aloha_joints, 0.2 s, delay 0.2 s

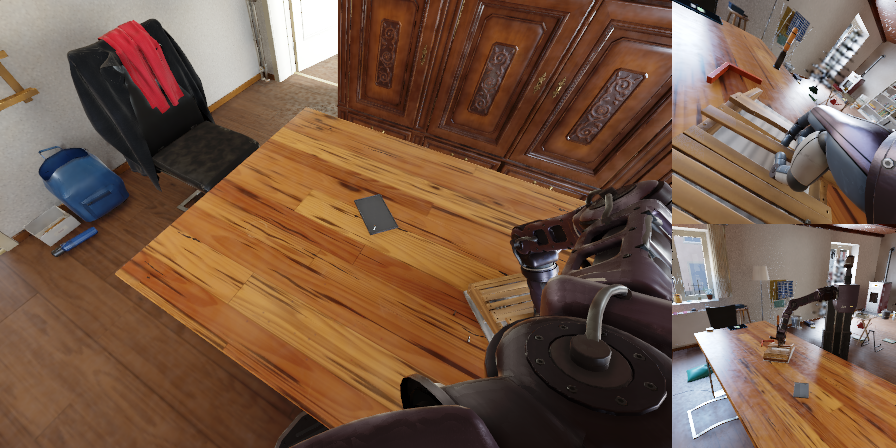R joints 58 71 -129 59 -72 71 -1, 138 -565 92, -18 -16 -97, -97 21 14, 4, tips 15 27 90, 15 49 92, 5 38 53, -8 36 47, -18 35 43. Torso joints 800. Base. Head -24 53. Camera 118 -34 753, 55 -24 -80, -41 -91 0
[1.011, 1.243, -2.255, 1.038, -1.259, 1.232, -0.016, 0.05, 0.015, 0.027, 0.090, 0.015, 0.049, 0.092, 0.005, 0.038, 0.053, -0.008, 0.036, 0.047, -0.018, 0.035, 0.043, 0.800, 0.000, 0.000, 0.000, -0.419, 0.926]

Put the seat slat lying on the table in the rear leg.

[0.925, 1.178, -2.230, 0.916, -1.180, 1.226, -0.141, 0.00, 0.016, 0.034, 0.087, 0.017, 0.042, 0.088, 0.005, 0.038, 0.053, -0.009, 0.036, 0.046, -0.018, 0.035, 0.043, 0.800, 0.000, 0.000, 0.000, -0.419, 0.926]
